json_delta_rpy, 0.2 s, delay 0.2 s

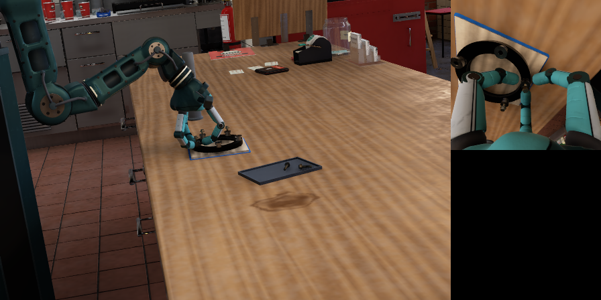R 342 215 778, 0 0 -100, -94 -33 0, 27, tips 0 -22 137, 19 11 136, -18 11 136. Base. Camera 995 -1219 1194, -36 89 -27, 93 35 -11

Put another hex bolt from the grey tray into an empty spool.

{"arm": {"position": {"x": -0.2, "y": -0.1, "z": 5.5}}}
